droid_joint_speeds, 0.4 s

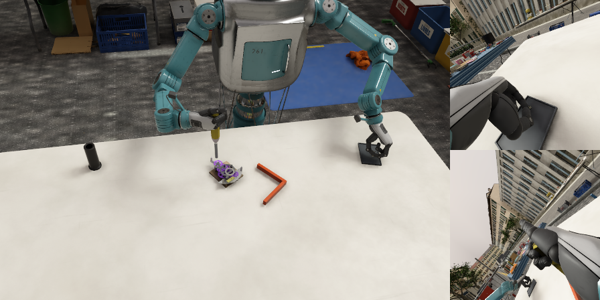R joints 35 37 -4 81 132 -72 19, 519 -238 1062, -32 93 19, 95 32 3, 0, tips 68 94 79, 22 39 70, 5 34 59. L joints 51 58 -65 98 23 -58 100, 566 354 774, 21 -21 -95, -76 -65 -2, 0, tips 18 -39 106, 19 -52 108, 6 -44 66. Torso joints 260. Base. Camera 1457 -476 1876, -67 16 -72, 20 98 4

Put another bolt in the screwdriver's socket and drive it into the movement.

[0.16, -0.17, -0.37, 0.19, -0.42, 0.70, 0.57, 1.00, 0.000, 0.000, 0.000, 0.000, 0.000, 0.000, 0.000, 0.000, 0.000, 0.03, -0.02, 0.15, 0.36, 0.11, -0.31, 0.24, 1.00, 0.005, -0.026, -0.022, 0.005, 0.025, -0.023, 0.000, -0.002, -0.009, 0.000, 0.000, 0.000, 0.000]
